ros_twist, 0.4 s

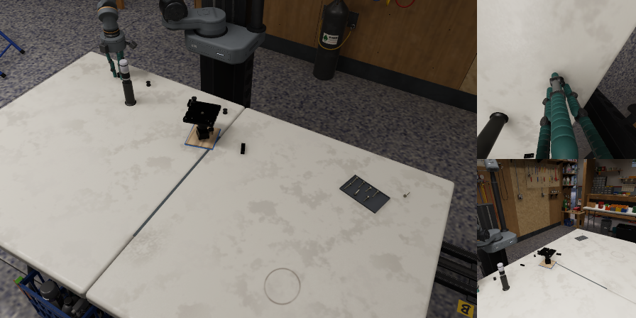R 345 -309 18, 0 0 -100, -50 -86 0, 29. Base. Camera 1535 865 1098, -64 -30 -71, -46 89 4

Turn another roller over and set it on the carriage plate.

twist: {linear: {x: 0.000, y: 0.000, z: 0.000}, angular: {x: 0.00, y: 0.00, z: 0.00}}
gripper: {position: 0.000}
cmd_vel: {linear: {x: 0.000, y: 0.000}, angular: {z: 0.000}}
